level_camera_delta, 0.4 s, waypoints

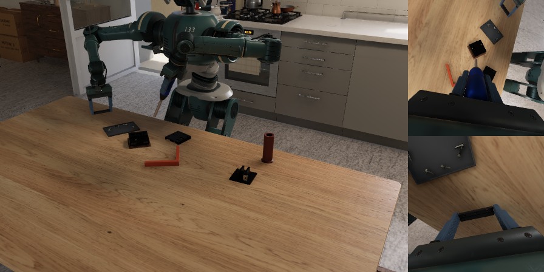R -490 738 1748, 0 100 0, -90 0 -43, 77. L -145 511 1421, -38 89 26, 43 -8 90, 35. Base. Camera 1551, 0 45 89, 100 0 0

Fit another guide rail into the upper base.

R548491450501420500490 L500499500500500500465
